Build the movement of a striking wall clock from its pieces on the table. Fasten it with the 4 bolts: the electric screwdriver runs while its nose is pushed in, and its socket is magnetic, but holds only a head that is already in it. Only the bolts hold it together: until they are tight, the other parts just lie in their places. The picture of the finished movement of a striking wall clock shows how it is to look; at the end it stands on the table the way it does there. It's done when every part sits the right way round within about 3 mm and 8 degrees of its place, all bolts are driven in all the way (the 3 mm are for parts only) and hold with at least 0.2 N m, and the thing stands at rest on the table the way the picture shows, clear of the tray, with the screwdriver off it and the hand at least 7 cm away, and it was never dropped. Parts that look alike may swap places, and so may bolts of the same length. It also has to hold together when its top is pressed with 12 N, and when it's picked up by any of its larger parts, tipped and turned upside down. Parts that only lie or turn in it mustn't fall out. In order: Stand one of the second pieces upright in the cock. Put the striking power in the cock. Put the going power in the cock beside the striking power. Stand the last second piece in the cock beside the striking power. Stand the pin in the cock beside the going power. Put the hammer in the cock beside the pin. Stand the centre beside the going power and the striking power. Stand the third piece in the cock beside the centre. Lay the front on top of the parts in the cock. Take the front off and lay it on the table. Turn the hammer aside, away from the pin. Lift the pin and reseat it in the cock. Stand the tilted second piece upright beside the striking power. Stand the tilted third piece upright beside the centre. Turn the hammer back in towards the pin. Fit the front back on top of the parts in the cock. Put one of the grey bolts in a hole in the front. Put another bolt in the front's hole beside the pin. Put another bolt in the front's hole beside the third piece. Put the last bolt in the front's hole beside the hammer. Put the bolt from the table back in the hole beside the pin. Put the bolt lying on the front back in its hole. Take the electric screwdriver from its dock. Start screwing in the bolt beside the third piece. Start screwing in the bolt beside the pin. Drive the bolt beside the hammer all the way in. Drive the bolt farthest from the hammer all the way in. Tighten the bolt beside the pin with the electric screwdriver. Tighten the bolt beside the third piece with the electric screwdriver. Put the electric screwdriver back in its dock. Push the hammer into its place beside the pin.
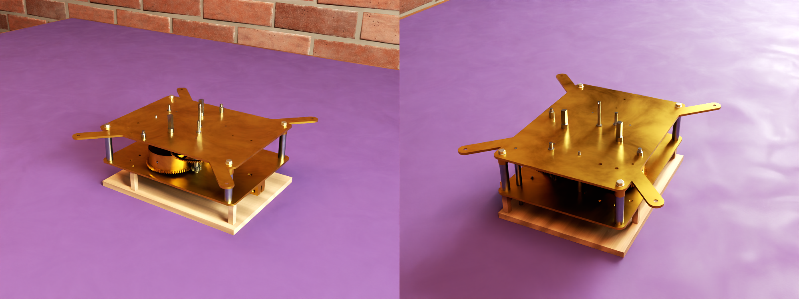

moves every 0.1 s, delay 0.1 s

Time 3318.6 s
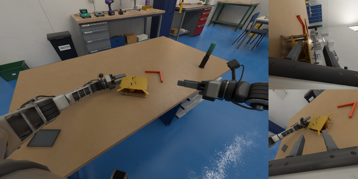C545 R550569329432534565573540555050e623513243 L485606384589499545516407467058e420574296 E514545

L489501496
L490502493501500500500
L491501491502500501500
L494500487504499502500
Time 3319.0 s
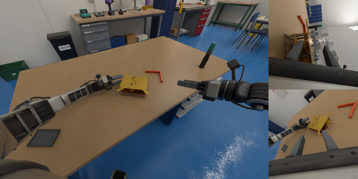C545 R550569329432534565573540555050e623513243 L480606381589499545516407467058e416574294 E514545

L498499482506498503500
L499499479507498503500
L499499479507498504500
L499500480507498504500
